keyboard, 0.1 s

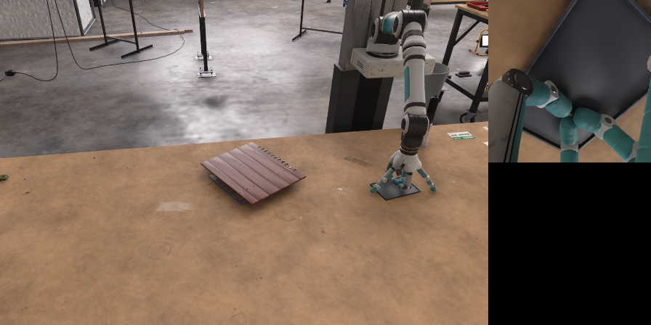R 567 864 1120, 0 100 -3, -4 3 100, 7, tips 0 -11 130, 110 -35 132, 7 9 130, -7 10 131, -109 -35 133. Base. Camera 864, 0 56 83, 100 0 0

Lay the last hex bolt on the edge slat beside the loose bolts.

> r1 x3 thumb 0 0 1 index -2 1 1 middle 0 1 1 ring -1 1 1 little 2 1 2
